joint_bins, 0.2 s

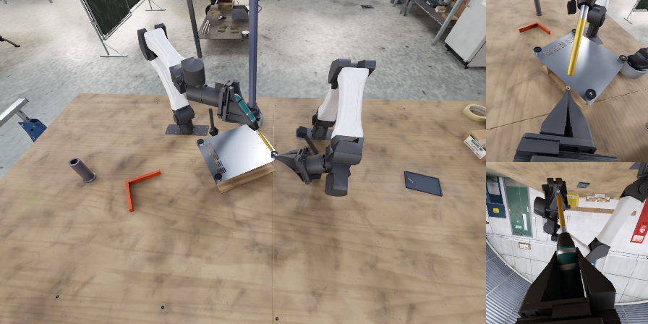R joints 40 -25 130 -6 52 -22, 282 9 265, 20 97 -12, -95 16 -28, 33. L joints 6 20 103 75 32 62, 331 106 154, -24 -83 -51, -93 35 -12, 0. Camera 806 51 719, -62 -8 -78, -8 100 -4

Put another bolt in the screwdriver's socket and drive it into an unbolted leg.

128 128 128 128 128 128 78 128 128 128 128 128 128 0
